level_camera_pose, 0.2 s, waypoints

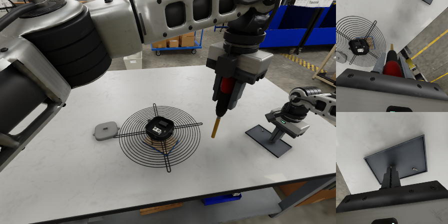R 433 468 385, 0 100 0, -39 0 92, 2. L 139 209 296, 0 100 0, 62 0 -78, 35. Base. Head 0 40. Camera 1248, 0 64 77, 100 0 0
R608617346500600500461500592002 L535552324500600500562500422035 B500500500 E500500

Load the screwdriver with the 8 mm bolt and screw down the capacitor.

R606610345495600500463499593000 L535552324500600500562500422025 E499500
